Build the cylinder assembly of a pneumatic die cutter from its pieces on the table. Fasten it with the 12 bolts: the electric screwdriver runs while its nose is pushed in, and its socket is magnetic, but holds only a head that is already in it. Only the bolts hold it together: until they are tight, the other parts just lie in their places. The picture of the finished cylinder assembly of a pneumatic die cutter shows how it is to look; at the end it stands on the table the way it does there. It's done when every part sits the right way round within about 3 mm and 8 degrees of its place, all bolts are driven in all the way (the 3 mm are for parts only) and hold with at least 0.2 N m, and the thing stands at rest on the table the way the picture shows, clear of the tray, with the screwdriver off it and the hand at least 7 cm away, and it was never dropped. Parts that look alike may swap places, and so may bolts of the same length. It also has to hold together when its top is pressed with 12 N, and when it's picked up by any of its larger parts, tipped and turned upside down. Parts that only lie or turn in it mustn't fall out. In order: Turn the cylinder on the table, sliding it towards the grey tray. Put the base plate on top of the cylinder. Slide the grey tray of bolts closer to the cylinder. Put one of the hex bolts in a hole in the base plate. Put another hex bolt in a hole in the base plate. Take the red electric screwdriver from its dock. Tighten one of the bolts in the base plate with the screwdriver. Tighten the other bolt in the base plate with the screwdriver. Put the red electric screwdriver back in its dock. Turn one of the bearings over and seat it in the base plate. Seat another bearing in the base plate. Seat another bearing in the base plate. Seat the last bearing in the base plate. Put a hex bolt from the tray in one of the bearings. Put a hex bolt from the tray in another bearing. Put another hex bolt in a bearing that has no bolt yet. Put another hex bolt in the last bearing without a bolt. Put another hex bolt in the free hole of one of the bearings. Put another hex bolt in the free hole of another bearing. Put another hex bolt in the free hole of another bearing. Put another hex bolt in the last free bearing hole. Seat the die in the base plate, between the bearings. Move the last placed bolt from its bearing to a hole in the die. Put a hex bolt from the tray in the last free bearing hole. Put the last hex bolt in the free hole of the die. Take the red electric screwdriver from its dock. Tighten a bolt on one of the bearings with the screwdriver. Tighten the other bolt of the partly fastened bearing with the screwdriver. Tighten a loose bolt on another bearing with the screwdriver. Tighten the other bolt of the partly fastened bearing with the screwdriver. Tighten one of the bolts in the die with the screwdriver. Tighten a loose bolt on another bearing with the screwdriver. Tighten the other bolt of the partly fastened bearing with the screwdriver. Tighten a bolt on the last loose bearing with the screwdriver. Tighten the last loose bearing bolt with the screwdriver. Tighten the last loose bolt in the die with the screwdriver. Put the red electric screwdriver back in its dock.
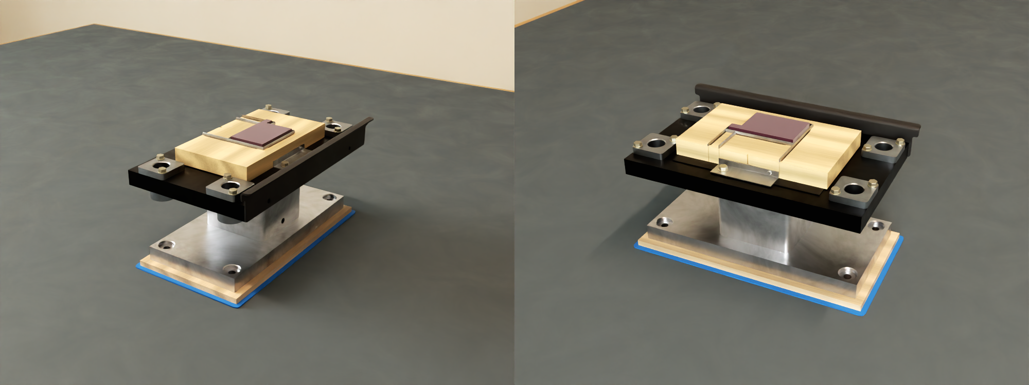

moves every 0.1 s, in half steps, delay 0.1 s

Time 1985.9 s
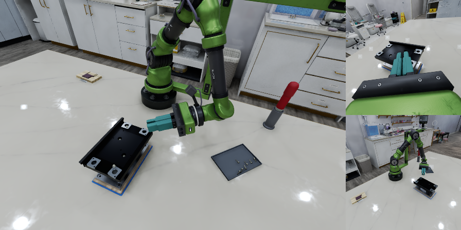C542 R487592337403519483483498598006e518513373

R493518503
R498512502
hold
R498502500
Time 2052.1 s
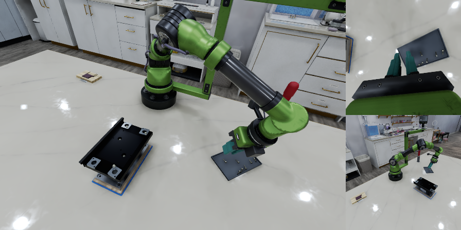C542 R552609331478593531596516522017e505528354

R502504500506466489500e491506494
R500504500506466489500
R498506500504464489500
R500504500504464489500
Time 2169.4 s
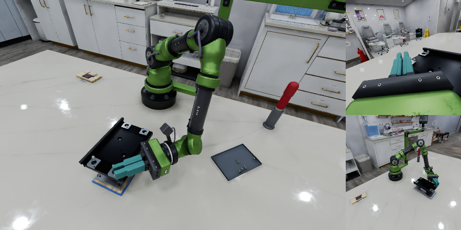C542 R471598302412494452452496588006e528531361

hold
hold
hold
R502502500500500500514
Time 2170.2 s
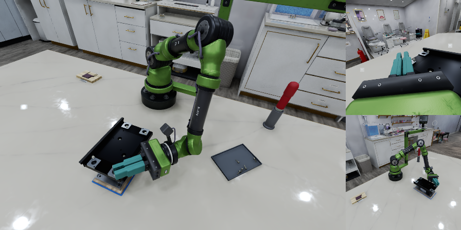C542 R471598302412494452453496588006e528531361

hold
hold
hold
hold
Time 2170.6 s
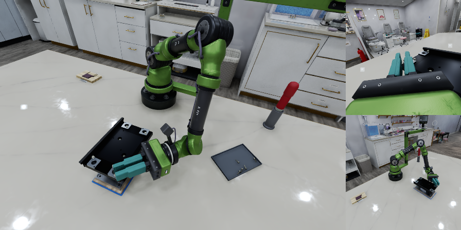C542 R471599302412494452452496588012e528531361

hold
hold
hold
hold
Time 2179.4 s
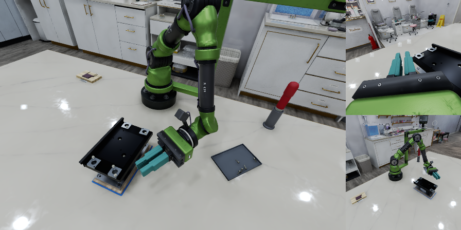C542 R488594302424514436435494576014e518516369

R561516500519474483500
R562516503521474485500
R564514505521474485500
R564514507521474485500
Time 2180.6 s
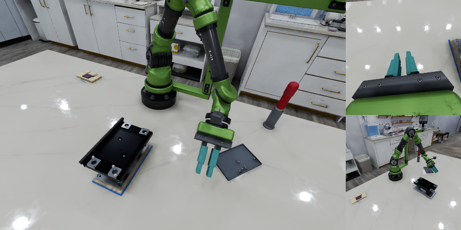C542 R528604306475563427404492525018e509505380

R556514526527474497500
R556514526525474498500
R556514526524474500500
R554514530526474500500
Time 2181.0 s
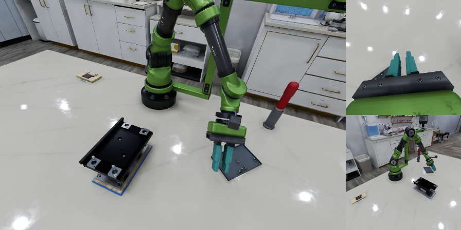C542 R542607312492578438400492502018e507504381

R549516533526474502500
R549516533524474504500
R549514533524474504500
R547512534526474504500
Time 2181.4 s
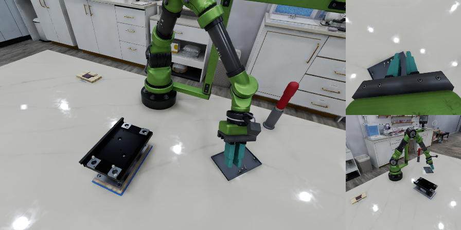C542 R554610319501589454402492481018e506506377

R543512534525474506500
R536520528521478506500
R527530523515482505500
R516530515510488504500
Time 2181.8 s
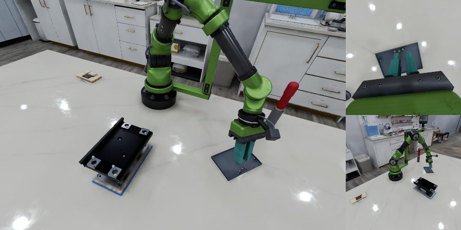C542 R563614326505596471408493462018e506511370

R507524505
R502516500
R500508500
hold
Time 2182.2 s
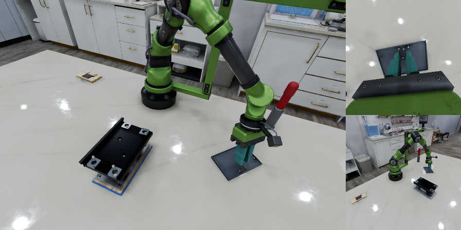C542 R566619327504597475410493457018e508514367

hold
R500500500
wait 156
R502504498500500500493
R505512497
R505518497
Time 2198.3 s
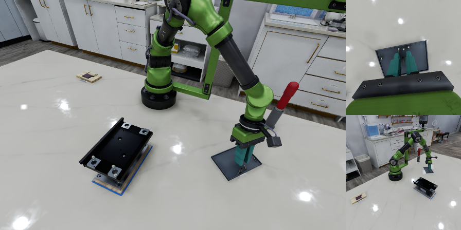C542 R566620327504597475410493457018e509514367

R502516498
R502510498
R500506498
R501504496
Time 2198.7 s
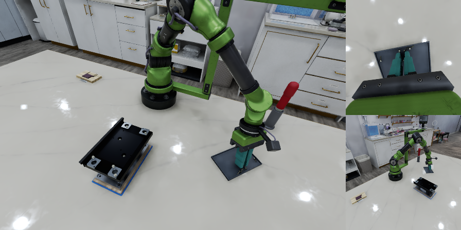C542 R566623327504597475410493457011e510516365

R500504498
hold
hold
R500502500500500500489
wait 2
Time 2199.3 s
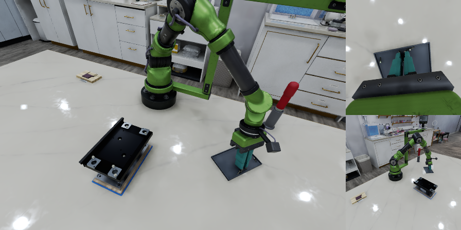C542 R566624327504597475410493457011e510517365

hold
R498502500
hold
hold
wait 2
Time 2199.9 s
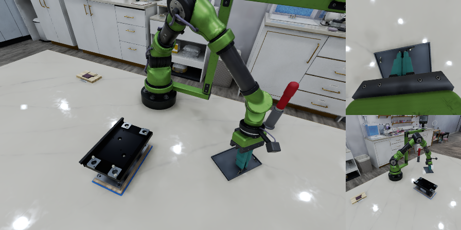C542 R566624327505597475410493457005e510517365

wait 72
R498490502
R497466508500502500500
R488454508494508497500
R475460506487520496500e483464540
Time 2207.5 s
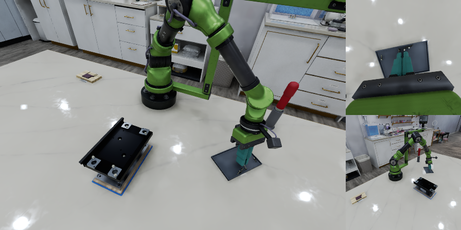C542 R566619328505597474409493459005e509515366

R465470502481528495500
R464478498479528494500
R462484496477528494500
R458484495476530496500
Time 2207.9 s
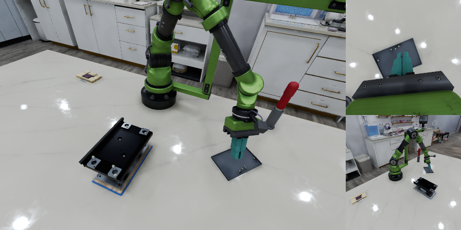C542 R558613328502592460403493478005e507507376

R456484497476530498500
R456486497476530498500
R456488498478532500500
R455490500478532500500
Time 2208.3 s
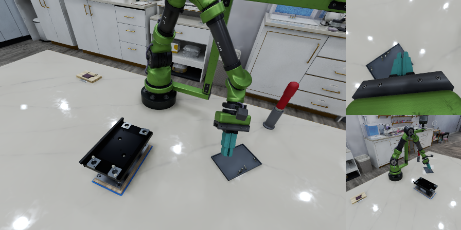C542 R549610327493583444400493502005e509503384

R451488500477530502500
R449486499477530504500
R449486501477530506500
R451486504477530506500e506506489
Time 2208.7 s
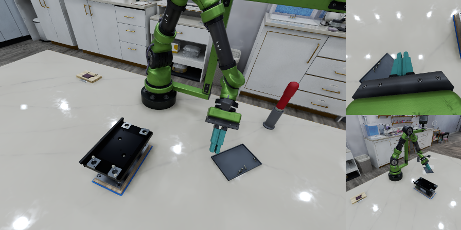C542 R538607327478572434404494526005e511502387

R451486504479530506500
R449488501478530508500e509512481
R451488504478530510500
R450488506480530513500e516516478
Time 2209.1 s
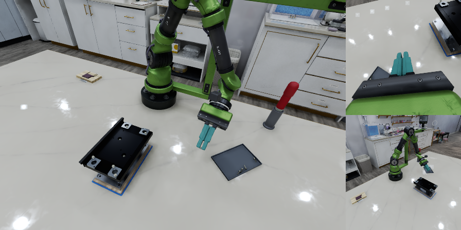C542 R527604328459559430412495547005e513504385

R450486508480530513500e511518473
R446486509482530513500
R445486513481530515500
R447486515483530517500e512520476
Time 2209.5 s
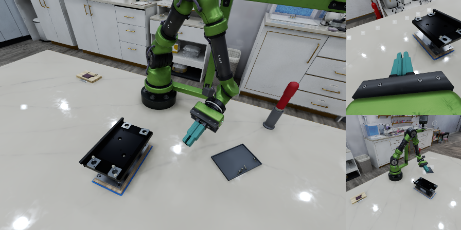C542 R516601329438543434426495567005e515507380

R449484516483530517500
R448484518485530518500
R448484519485530518500e513518482
R450484522485530518500e505522472
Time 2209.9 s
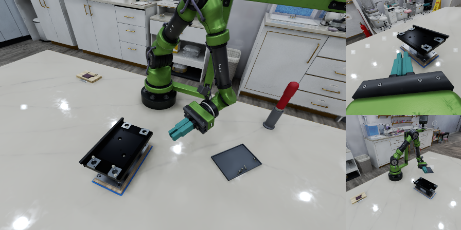C542 R504597333420526446443496582005e519511376

R449486524486530520500
R449486526488530520500e508522477
R449484526490530521500
R449482528492530523500
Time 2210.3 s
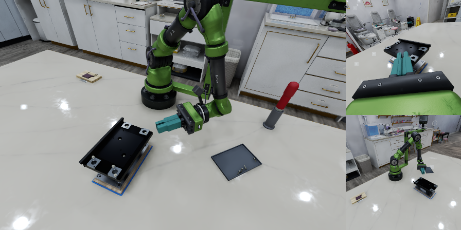C542 R493594339407509464463498593005e520516371

R453488526492528521500
R461496524493524519500
R473506518496518513500
R485516507497510506500
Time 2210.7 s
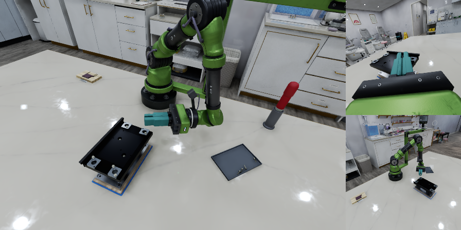C542 R484592343402494481481499598005e522521367

R494518501
R498514500500500500500
hold
R500504500
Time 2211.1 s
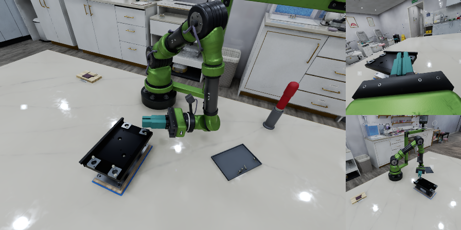C542 R482595344401491485485500599005e523525363

hold
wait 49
R500502498
hold
R500502498
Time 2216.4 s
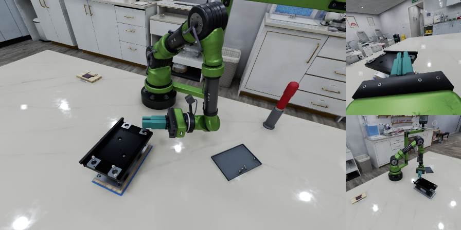C542 R482596344401492485485500599005e523525363

R500502500
R500504502
R500504502
R500500500
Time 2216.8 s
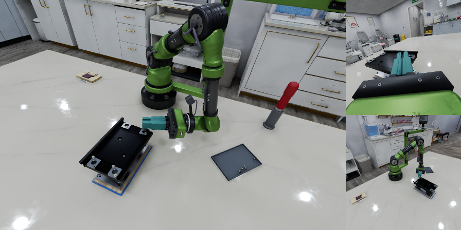C542 R482596344401491485485500599005e524526363

hold
hold
hold
hold
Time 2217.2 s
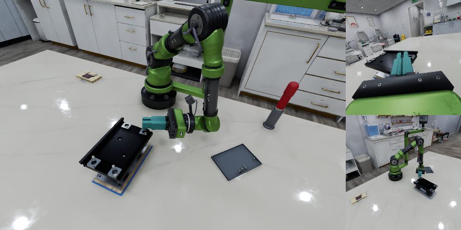C542 R482596344401492485485500599005e523525363

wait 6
R498500498
hold
R500502498
R502502500
R504502503
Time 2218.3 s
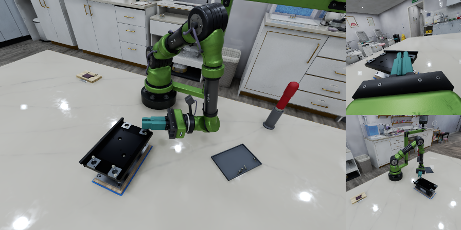C542 R482596344401492485485500599005e523526363

hold
R502502502
R500502502
R498502502500500500500
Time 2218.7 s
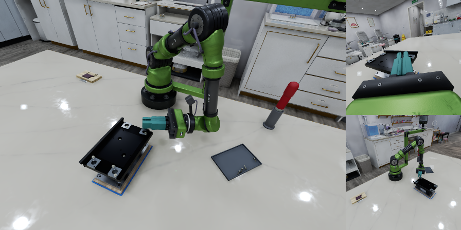C542 R483596344402491485485500599005e524526363

R496502501
R496500499
R498500498
R500500498
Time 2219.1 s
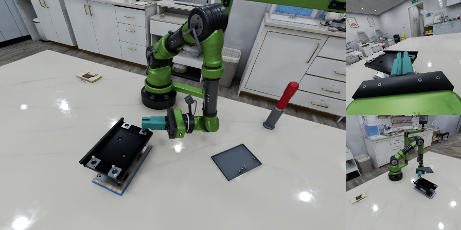C542 R482596344402491485485500599005e524526363

R502502498
R502502500
hold
hold
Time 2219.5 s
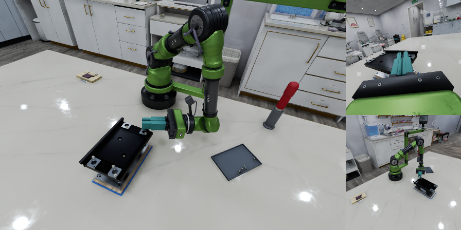C542 R482596344401491485485500599005e524526363

hold
hold
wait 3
Re567500550
hold
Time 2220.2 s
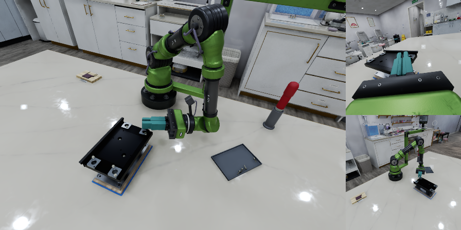C542 R482596344401491485485500599005e524526363

hold
hold
R502502500
R502504500e493504491
